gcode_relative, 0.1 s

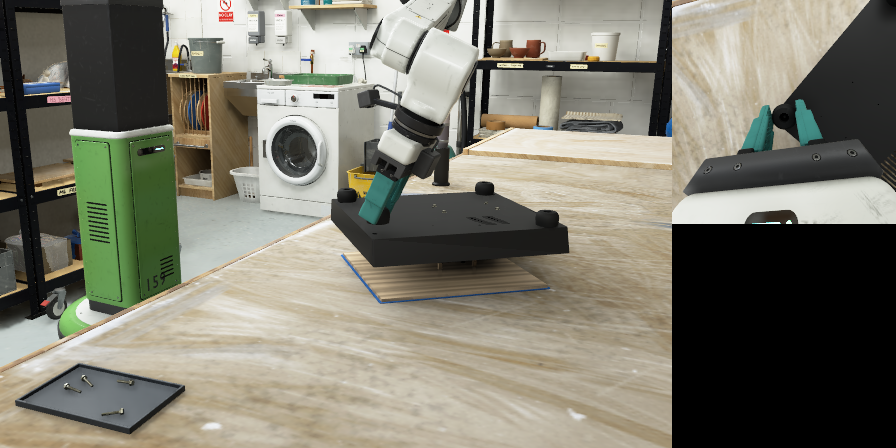R 709 -325 140, -42 0 -91, -1 100 0, 33. Base. Camera 1106 -1212 375, -45 86 -26, 89 46 0

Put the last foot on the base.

G91 G1 X2.2 Y1.2 Z-2.4 A0.0 B0.0 C0.0 S28.5
